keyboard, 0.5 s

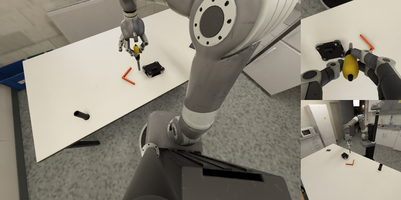R -84 447 503, 0 100 0, -98 0 -18, 21, tips 0 -24 175, 30 8 177, 0 20 177, -30 95 177. Base. Head 5 68. Camera 757, 0 93 37, 100 0 0

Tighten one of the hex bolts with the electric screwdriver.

> d67 f26 w53 x15
